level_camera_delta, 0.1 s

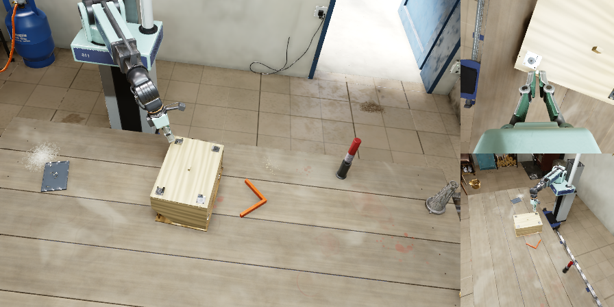R -143 1147 1063, 34 94 -6, 24 -14 -96, 6. Base. Camera 1339, 6 75 65, 100 -8 0

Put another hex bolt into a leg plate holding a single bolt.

R504510501500499500494
